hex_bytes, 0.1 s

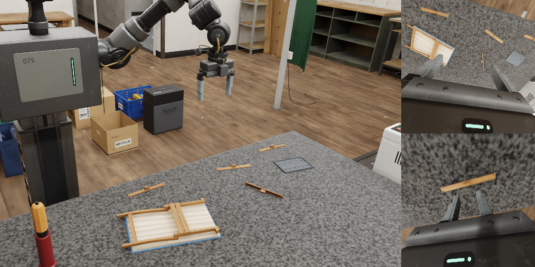R -646 766 804, -1 100 -1, -82 -1 -57, 38. L 72 447 1221, 0 100 0, 82 0 57, 110. Base. Camera 829, 2 44 90, 100 -5 0

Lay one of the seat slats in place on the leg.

80280080E800800800A7C800800800800800800000800800800
